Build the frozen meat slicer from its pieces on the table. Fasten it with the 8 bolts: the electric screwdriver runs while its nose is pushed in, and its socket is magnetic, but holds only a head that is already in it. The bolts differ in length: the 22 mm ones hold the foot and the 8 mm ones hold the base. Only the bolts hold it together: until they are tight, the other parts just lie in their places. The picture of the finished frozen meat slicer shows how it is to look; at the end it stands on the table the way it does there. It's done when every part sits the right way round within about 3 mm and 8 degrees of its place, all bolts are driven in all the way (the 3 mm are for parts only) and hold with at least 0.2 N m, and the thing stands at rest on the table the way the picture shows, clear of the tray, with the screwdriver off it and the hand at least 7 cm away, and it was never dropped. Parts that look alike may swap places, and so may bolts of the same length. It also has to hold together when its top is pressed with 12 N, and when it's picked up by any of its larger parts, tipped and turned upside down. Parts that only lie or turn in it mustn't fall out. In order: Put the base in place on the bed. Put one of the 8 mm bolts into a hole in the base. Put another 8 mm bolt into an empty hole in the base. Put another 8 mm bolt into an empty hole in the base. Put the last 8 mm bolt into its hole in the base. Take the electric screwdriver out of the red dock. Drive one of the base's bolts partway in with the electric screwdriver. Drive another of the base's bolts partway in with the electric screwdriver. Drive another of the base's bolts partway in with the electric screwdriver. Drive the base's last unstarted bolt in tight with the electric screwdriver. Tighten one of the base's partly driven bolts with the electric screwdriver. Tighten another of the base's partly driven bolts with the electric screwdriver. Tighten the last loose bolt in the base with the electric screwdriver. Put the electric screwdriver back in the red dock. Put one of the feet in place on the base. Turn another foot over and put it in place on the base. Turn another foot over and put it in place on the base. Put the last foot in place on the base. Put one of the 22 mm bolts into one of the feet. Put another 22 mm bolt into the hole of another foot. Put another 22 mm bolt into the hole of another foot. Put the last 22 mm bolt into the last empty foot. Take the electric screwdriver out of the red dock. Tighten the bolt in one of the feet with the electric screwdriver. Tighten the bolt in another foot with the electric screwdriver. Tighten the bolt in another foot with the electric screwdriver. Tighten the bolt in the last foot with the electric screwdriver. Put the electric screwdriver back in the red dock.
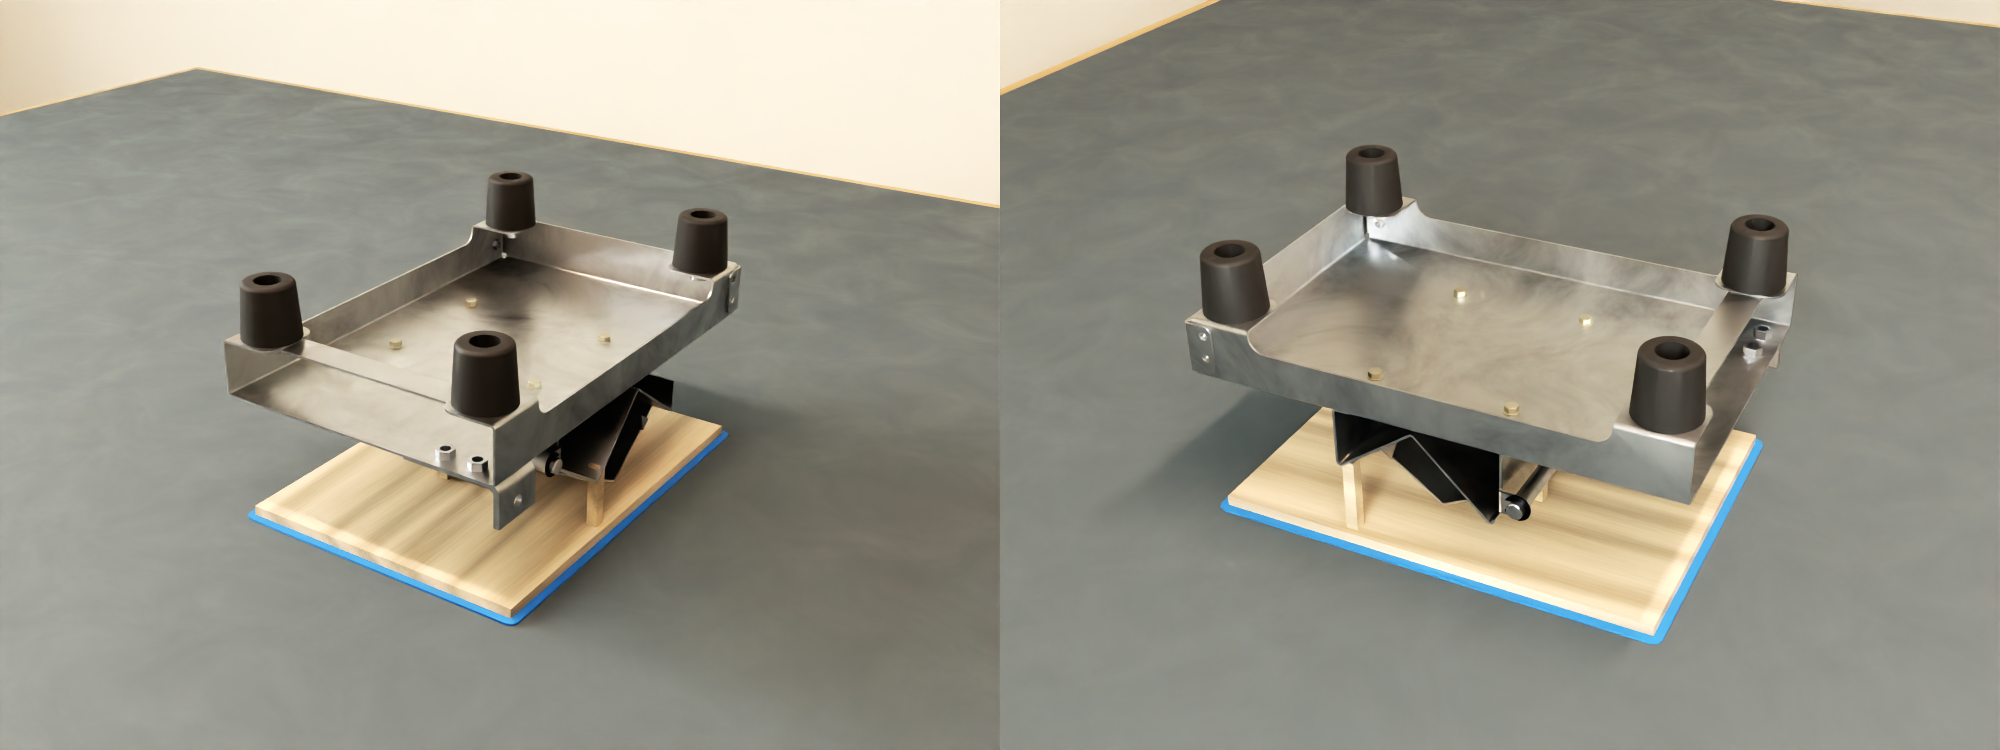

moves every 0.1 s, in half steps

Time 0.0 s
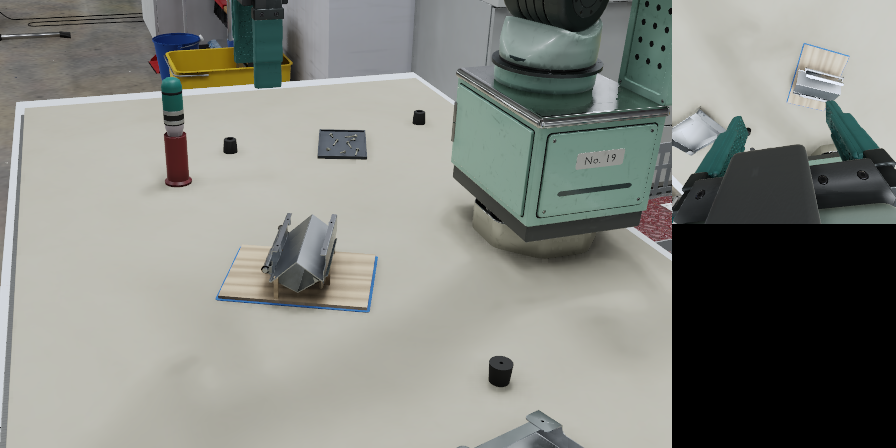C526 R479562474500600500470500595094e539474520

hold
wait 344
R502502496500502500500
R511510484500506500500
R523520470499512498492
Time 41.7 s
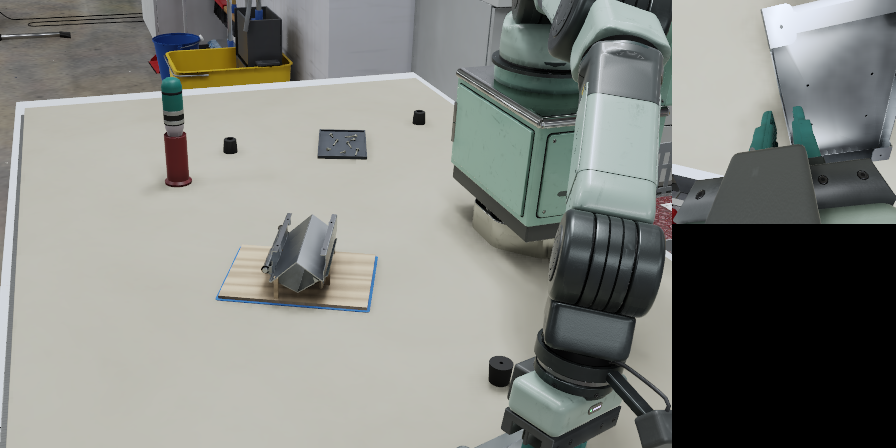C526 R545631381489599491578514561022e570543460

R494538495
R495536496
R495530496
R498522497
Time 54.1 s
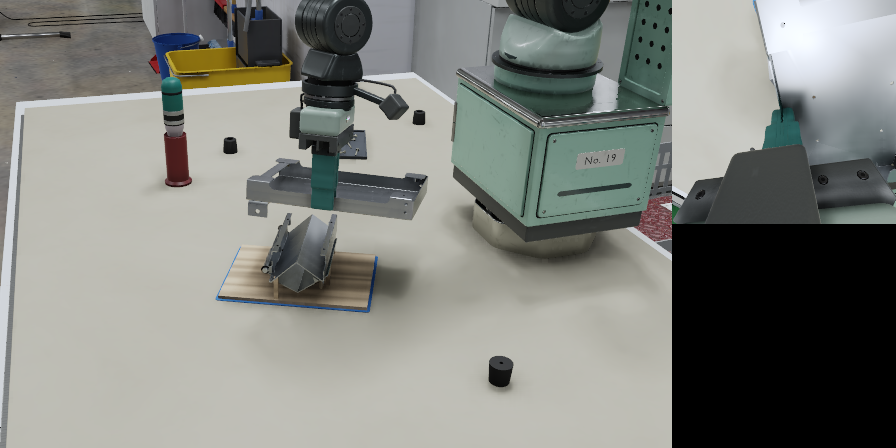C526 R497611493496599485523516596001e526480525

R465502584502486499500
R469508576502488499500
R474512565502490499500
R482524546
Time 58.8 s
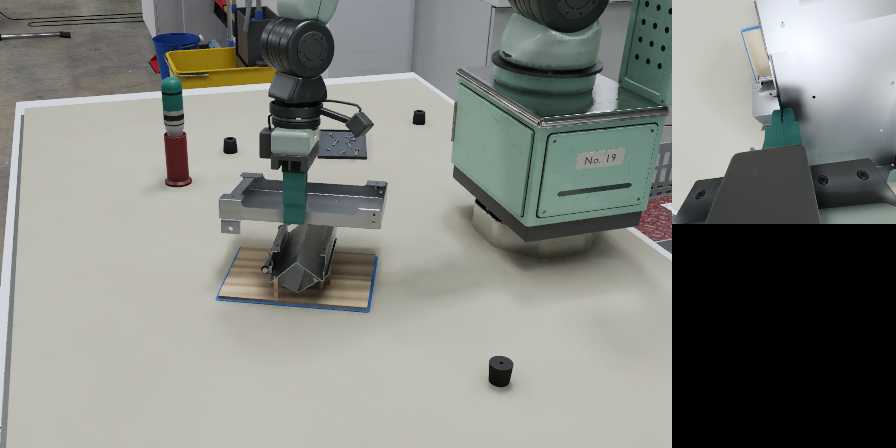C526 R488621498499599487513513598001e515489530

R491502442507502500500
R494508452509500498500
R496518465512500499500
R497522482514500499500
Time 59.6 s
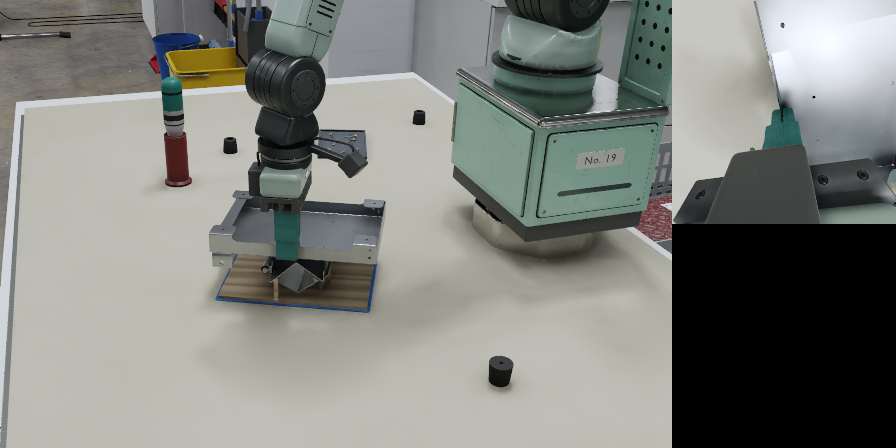C526 R487626486501600499514501599001e517497512

hold
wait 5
R500500503
hold
R500500500
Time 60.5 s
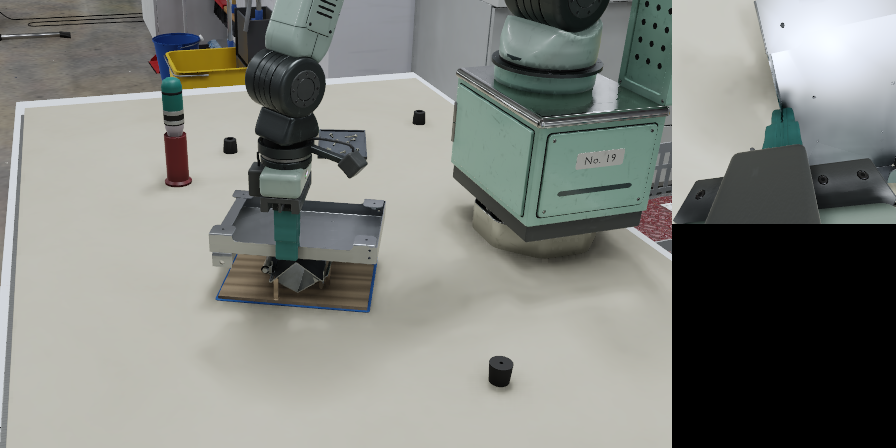C526 R486627486500600499514501599001e516497512

R500500500
R500500500
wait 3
R500500500
hold
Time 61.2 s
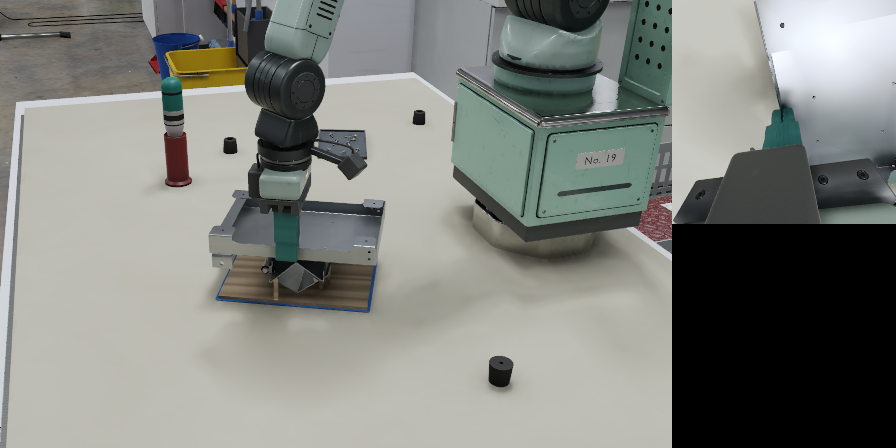C526 R486627486500600500514500599001e516497512

hold
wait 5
Re507500490
hold
hold
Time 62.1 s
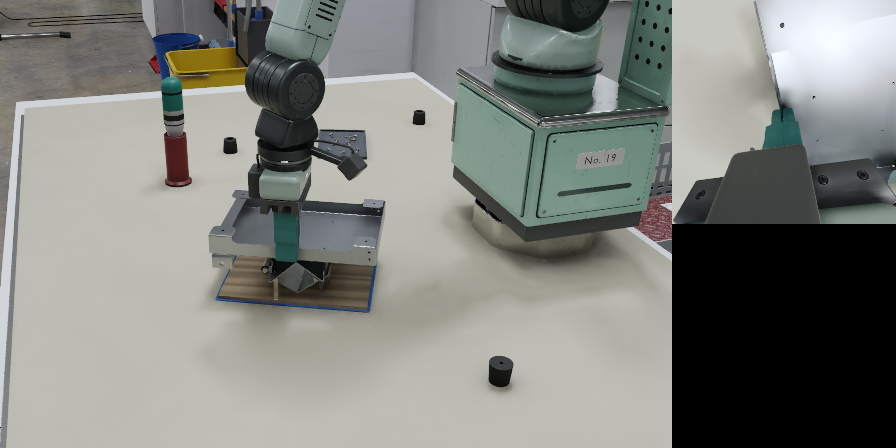C526 R486627486500600500514500599001e517497510

hold
hold
hold
hold
hold
hold
hold
hold
hold
hold
hold
hold
R500500500500498500500
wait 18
R500498500500498500500
hold
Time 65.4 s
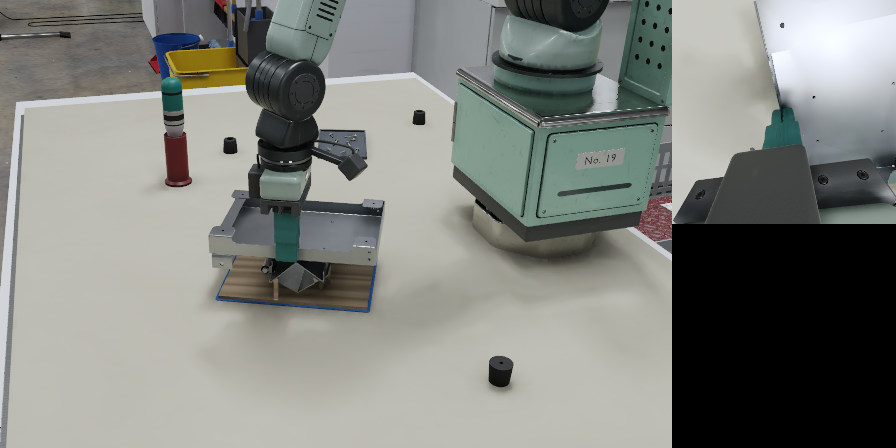C526 R486627486500600500513500599001e518497510

hold
hold
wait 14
R500502500499498498514
R500500500499498498509
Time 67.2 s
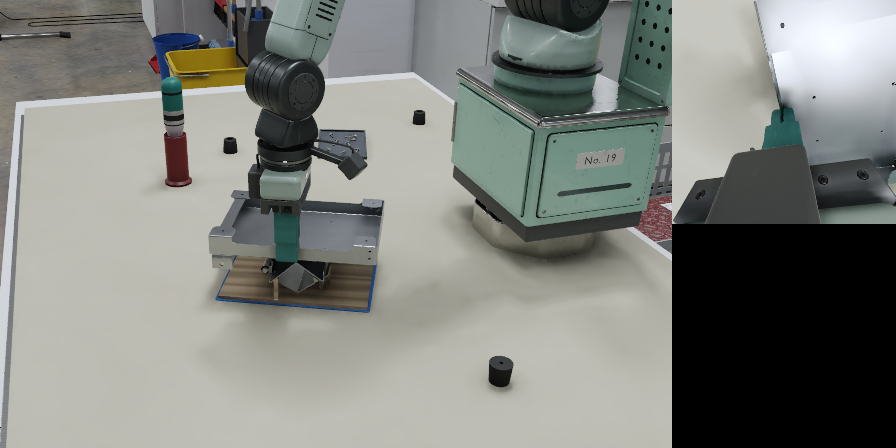C526 R486627486501600500512500599009e517497510

R500498500
hold
hold
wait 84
R500498500
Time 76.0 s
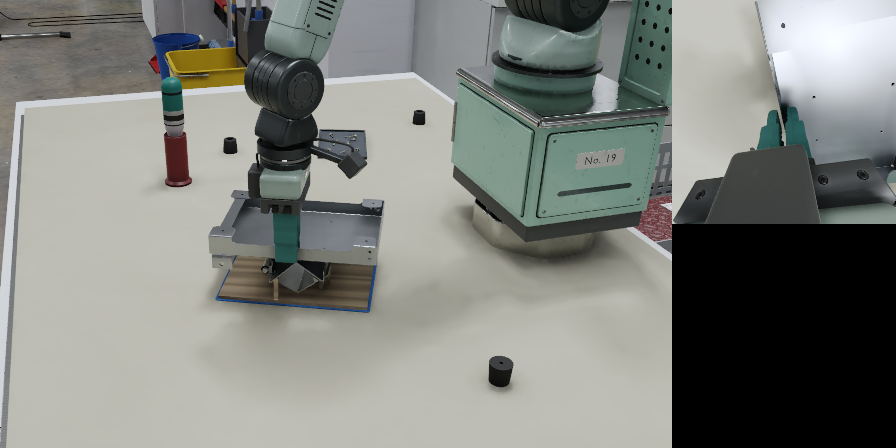C526 R486627486501600500512500599010e517497511

R500482500
R501466504
R505462526
R511470554500498503500
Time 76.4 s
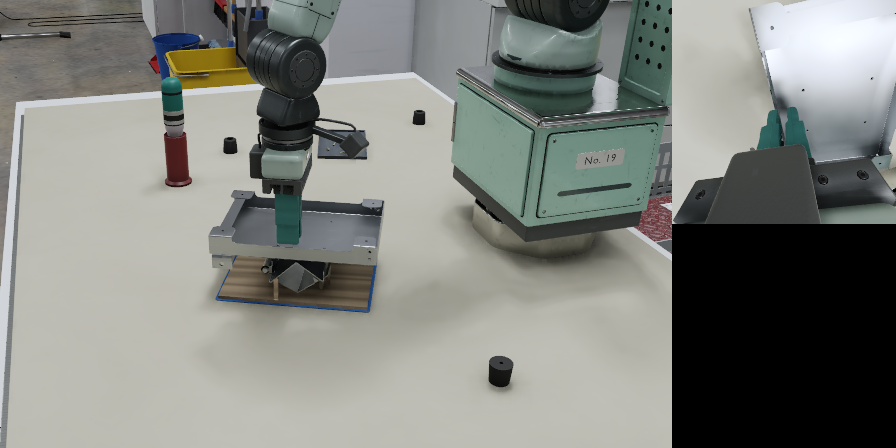C526 R487621490501600500512500599010e519492514

R510480577
R510488593501498504500
R502494599501498504500
R492496596500496503500
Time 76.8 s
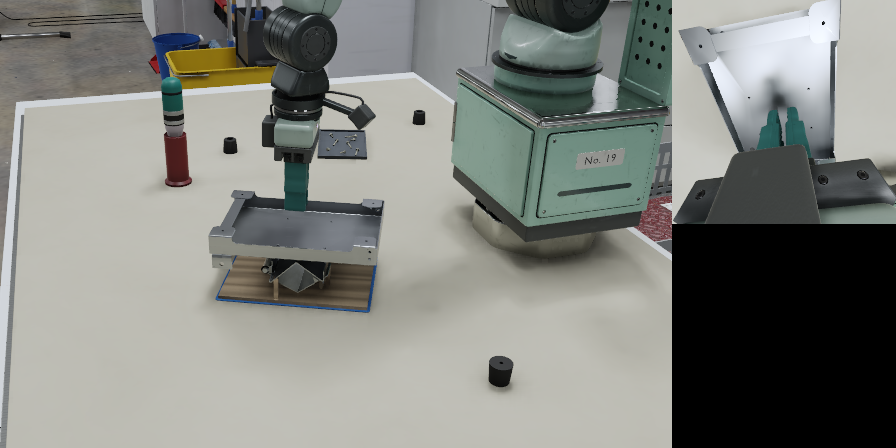C526 R488618509497600499510501599010e520486524

R484496595501496502500
R479494596
R479494596501498504500
R480496597501498504505
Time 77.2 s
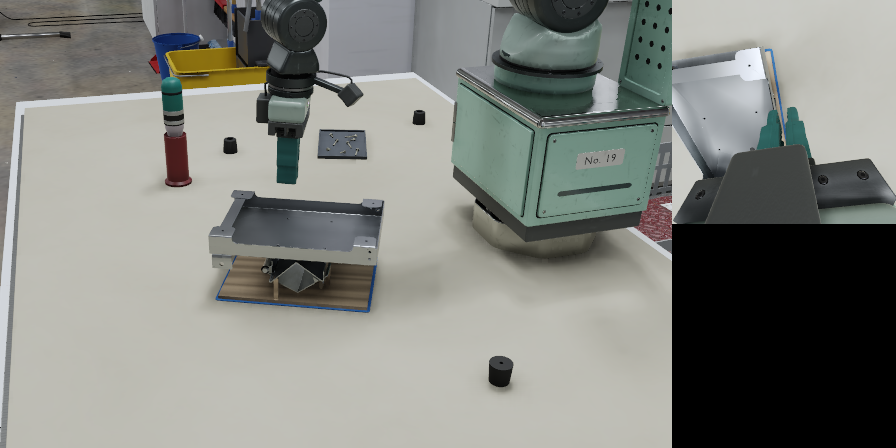C526 R484617530495600500508501600010e518484538

R483496598
R485496596500498503500
R490496597501496504497
R496496598501496504500
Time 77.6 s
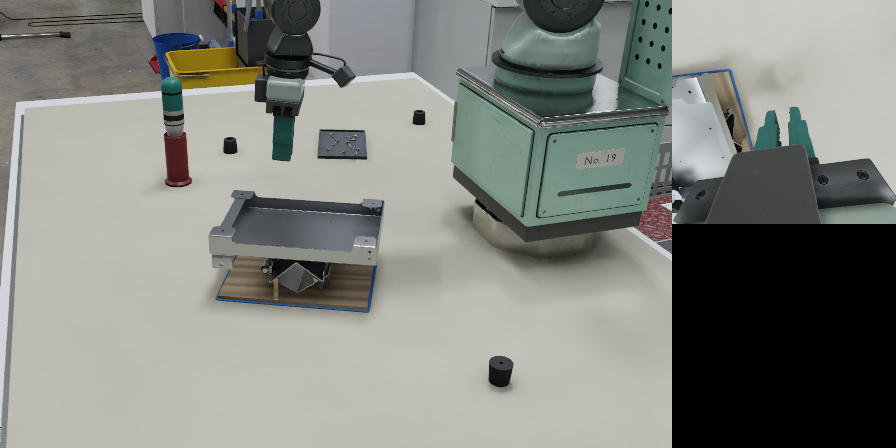C526 R482616550493600500505500600014e518483553

R502494599
R506494598501498502500
R510496597502496503500
R516496595501498504500
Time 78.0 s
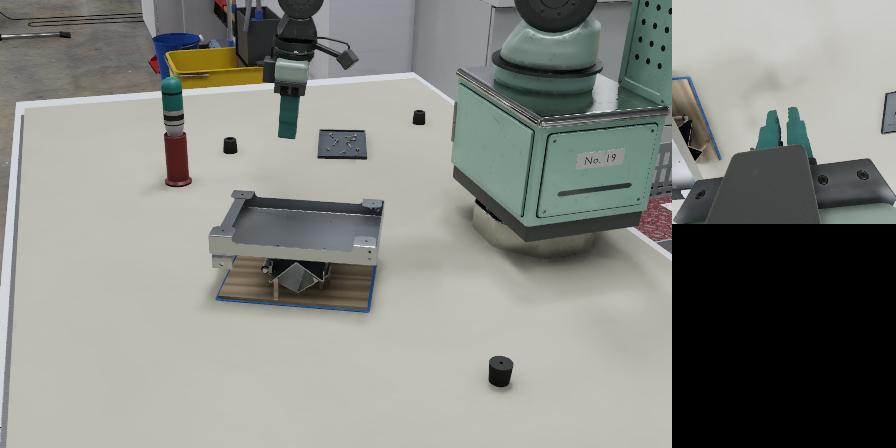C526 R483615571491600500503500600012e521482568

R525496596500498503500
R528494591500498503500
R534494595501496504500
R537494590
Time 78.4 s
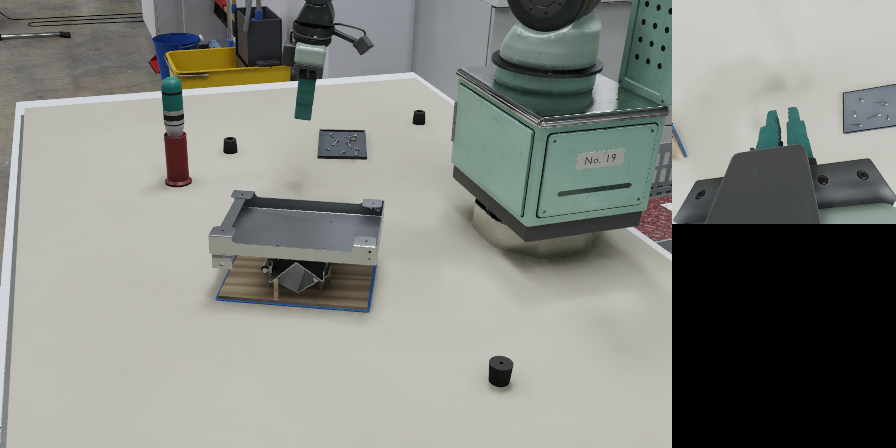C526 R490614591488599500501500600012e528481583

R543494588500498503500
R546494585500498503500
R550496583501496504500
R552496579
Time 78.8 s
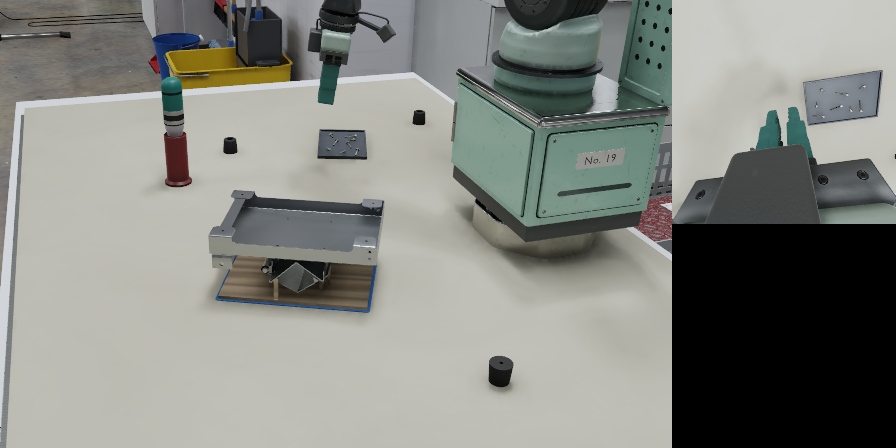C526 R500613609485599500499500600012e540481597

R553496580500498503500
R547496582500498503500
R540498583500498503500
R529498576501498502500
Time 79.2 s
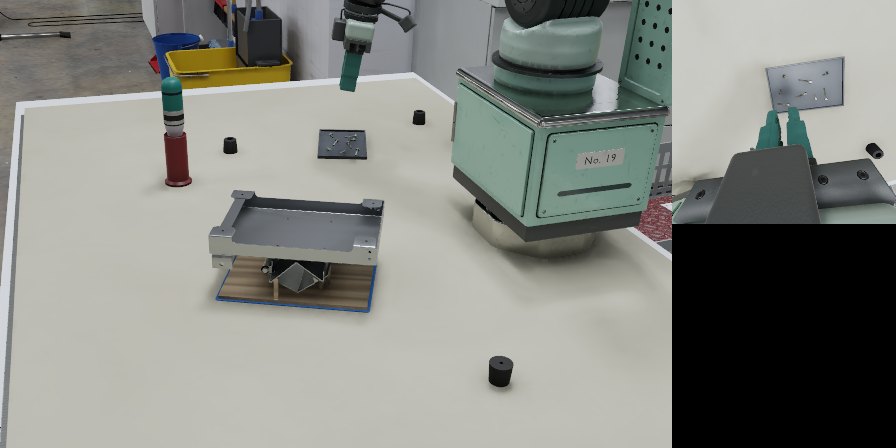C526 R509612627484599499498500600012e554483608

R520496567501498502500
R514496555500498503500
R512498543
R510498533
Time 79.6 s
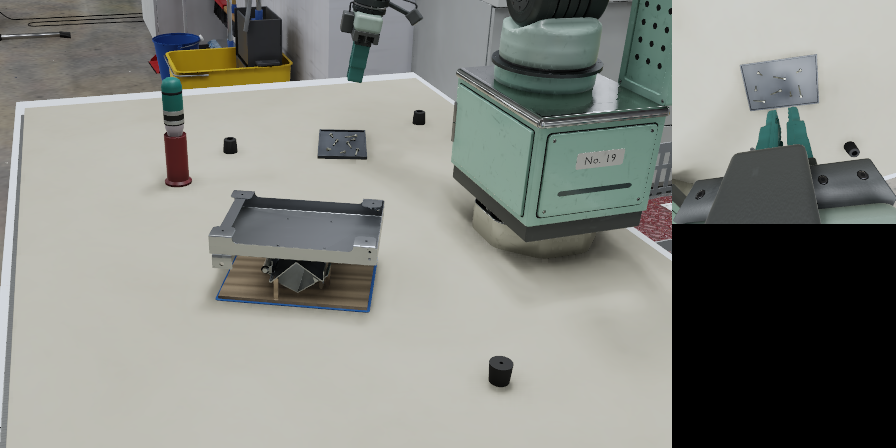C526 R512612637482598499496500600012e562486614

R506498518
R500500507501500502500
R498500501
R500500500
hold
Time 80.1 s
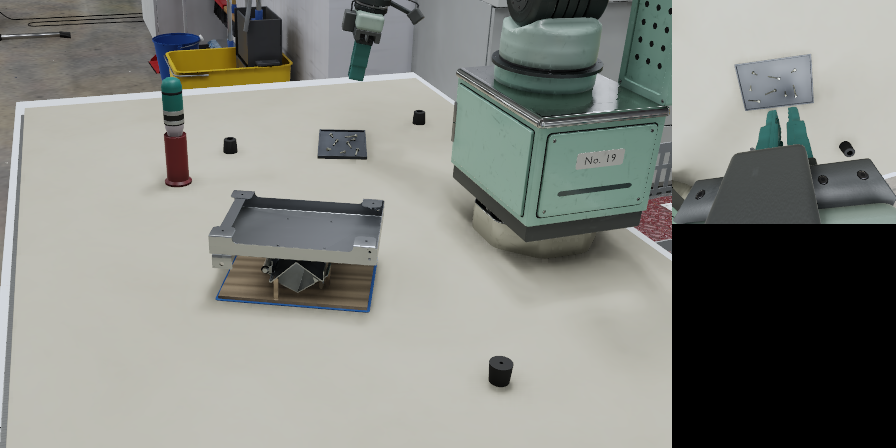C526 R513611639482598500496500600012e563487615

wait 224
R499502498
R498508494500502507500
R498514487499504516500
R498520481500504523500
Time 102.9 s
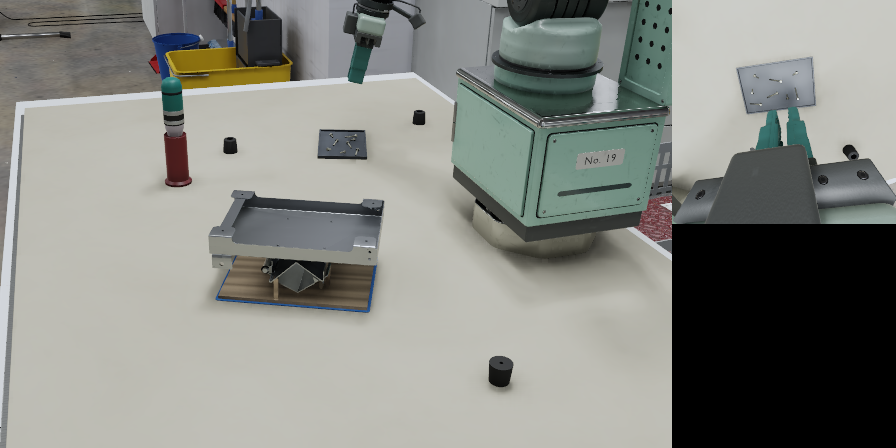C526 R512613638477597500498500600012e565487616

R496526478500506530500
R494530475501508534500
R494532472500508537500
R493534470500508537500
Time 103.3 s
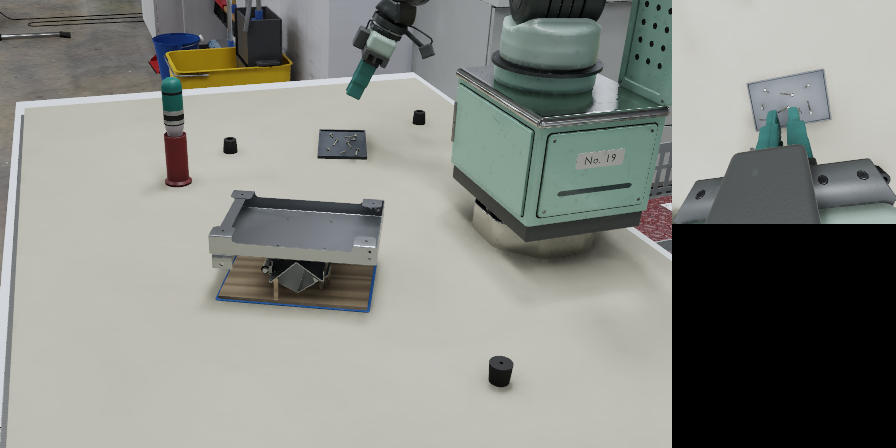C526 R511619633455589502503499600012e574494624

R494532472502508536500
R493532470502508536500e544574545
R494530472502508536500
R495530474504508535500
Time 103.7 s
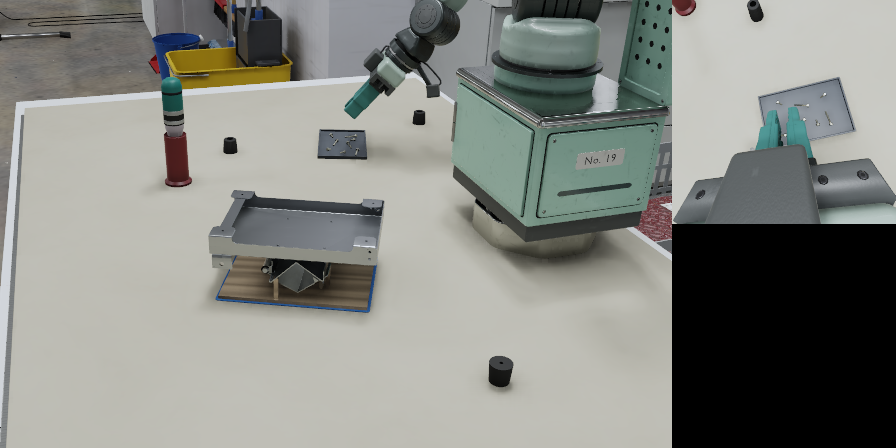C526 R510626627433574507509499600012e584509633

R496526478503508530500
R496522481502506526500
R495522484503506520500
R497522490502504513500
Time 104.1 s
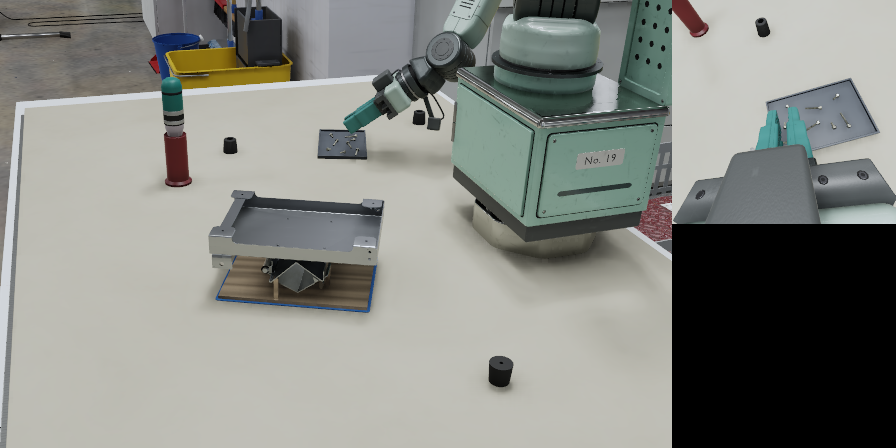C526 R509631623421560512514499599012e592527639

R500518493500502507500
R502510499
hold
hold
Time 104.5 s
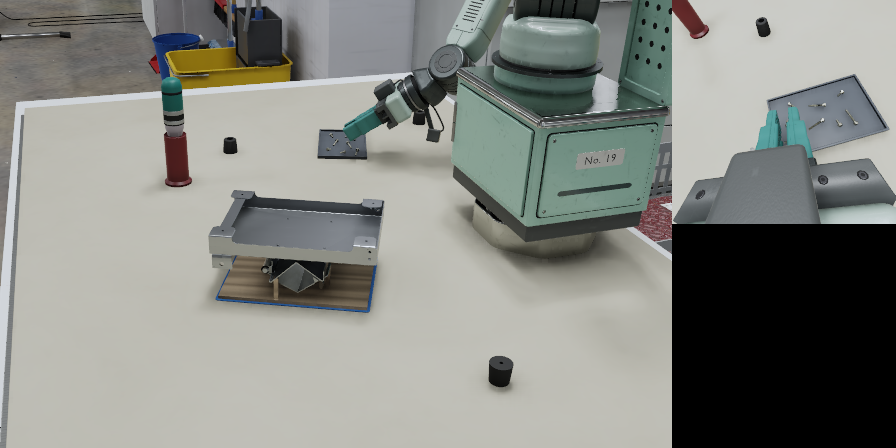C526 R509634622419557513515499599012e593532640

hold
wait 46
R497506500
R491514502
R487520502500498500500
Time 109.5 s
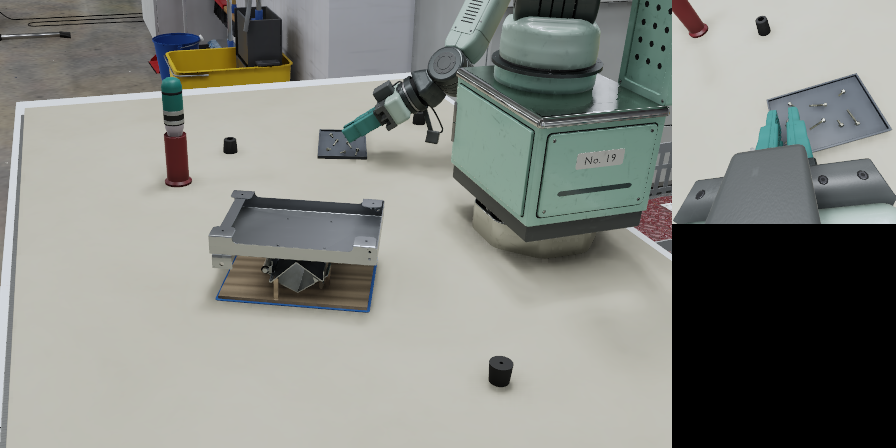C526 R508635622419557513515499599012e592533641

R487522502
R490520500
R496518501
R498512501
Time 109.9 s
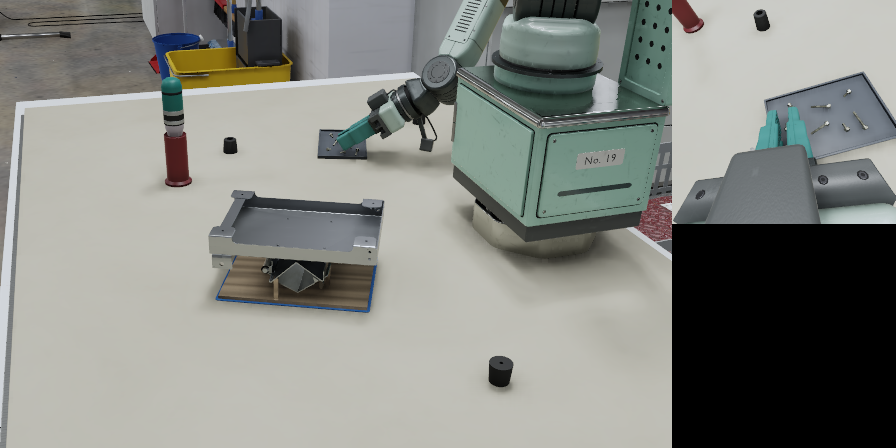C526 R506639622419557512514499599012e590537641

R500506500
hold
hold
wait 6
R500502500
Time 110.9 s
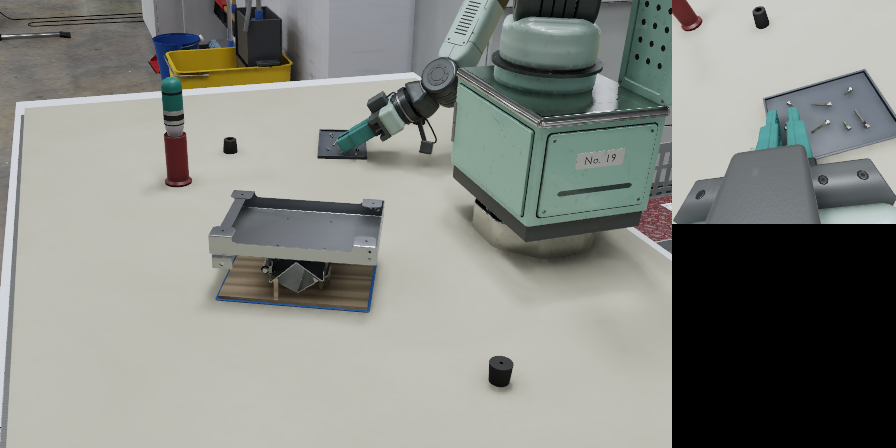C526 R506640622419557512514499599012e590538642

R500504500
R499504498
hold
R500502500
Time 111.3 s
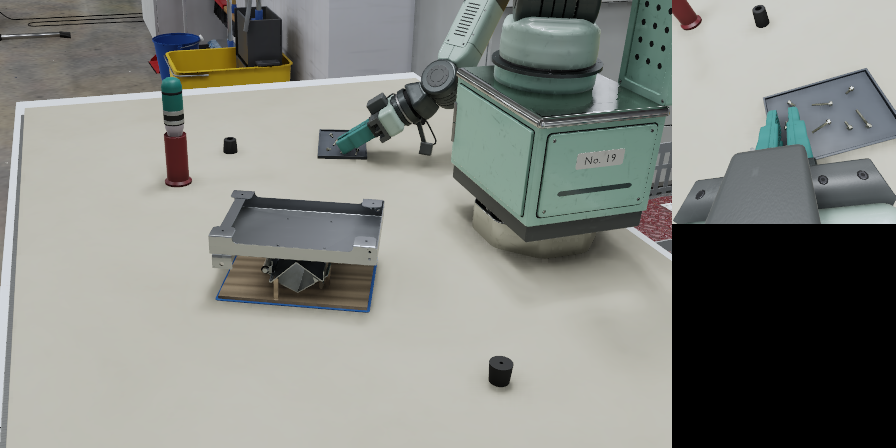C526 R506640622419557512514499599012e590539642

R500504500
hold
hold
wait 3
Re453480500
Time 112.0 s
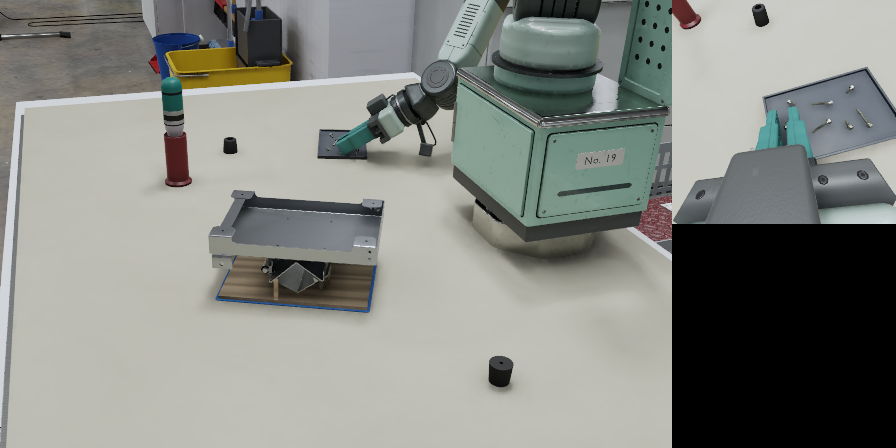C526 R506641622419557512514499599012e590539642

hold
hold
hold
R498500501
hold
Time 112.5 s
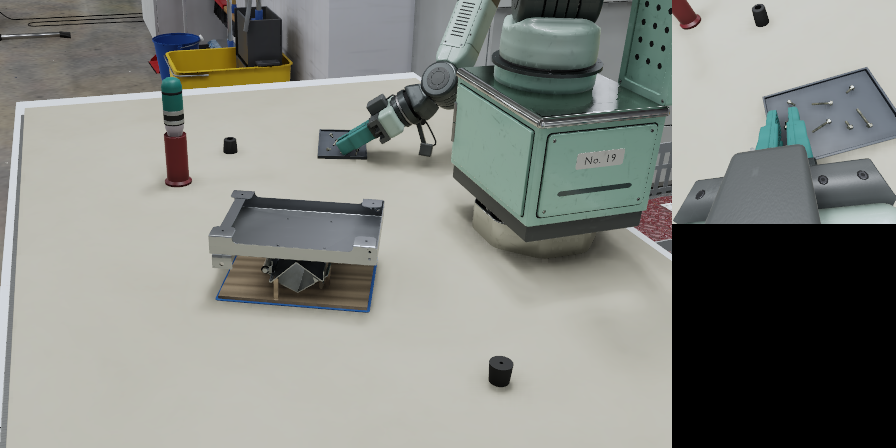C526 R506641622419557512514499599012e584536642

hold
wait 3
Re487496500
hold
hold
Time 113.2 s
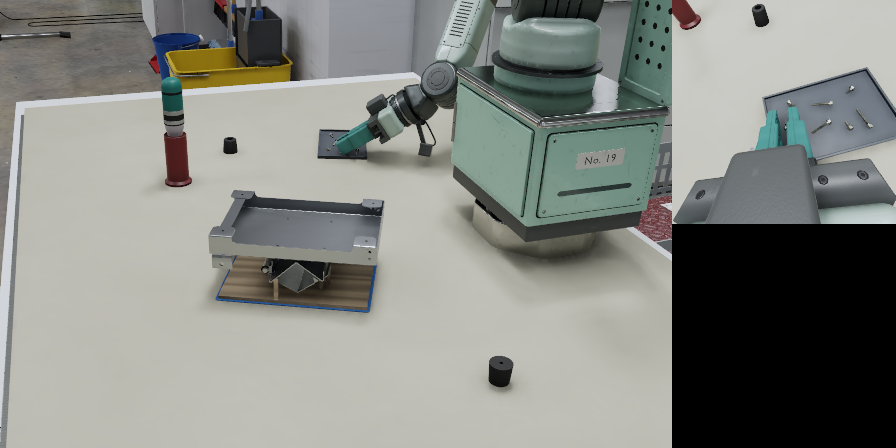C526 R506641622419557512514500599012e582536642

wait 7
R500500500500500500488
hold
hold
hold
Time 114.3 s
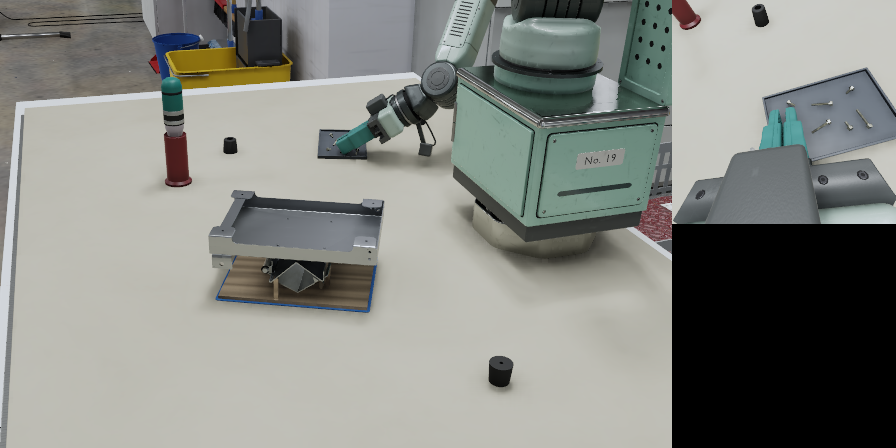C526 R506641622419557512514499599006e582536642

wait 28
R499486498
R496468495
R481458484500494493500
R462460466499488486500
